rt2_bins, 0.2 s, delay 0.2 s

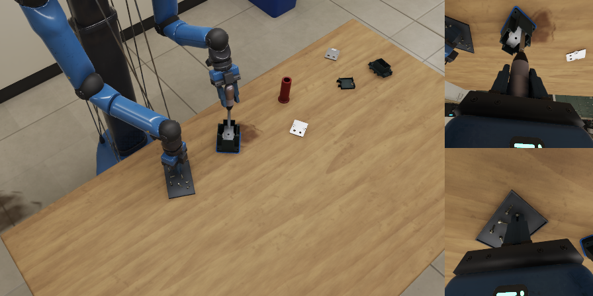R 462 -62 15, 2 0 -100, -40 92 0, 3. L 456 195 201, 46 -12 -88, 26 96 0, 39. Base. Camera 1246 -477 1359, -45 37 -81, 63 77 -1

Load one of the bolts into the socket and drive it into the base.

0 128 128 128 128 128 128 255 129 128 126 128 128 128 252 128 128 128
